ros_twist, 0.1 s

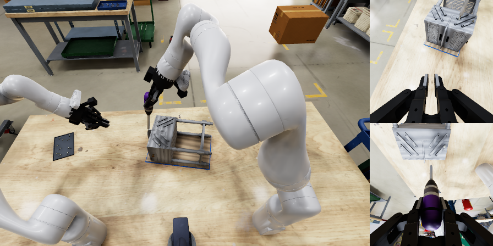R 417 88 354, 7 51 -86, -98 18 2, 33. L 463 319 186, 13 -62 -78, -98 -21 -1, 12. Camera -84 -5 821, 63 -4 -77, -7 -100 0

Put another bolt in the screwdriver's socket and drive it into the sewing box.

right_twist: {linear: {x: -0.056, y: 0.019, z: -0.034}, angular: {x: -0.33, y: 0.03, z: -0.27}}
right_gripper: {position: 0.022}
left_twist: {linear: {x: -0.004, y: 0.203, z: -0.077}, angular: {x: 0.45, y: 0.17, z: 0.22}}
left_gripper: {position: 0.012}
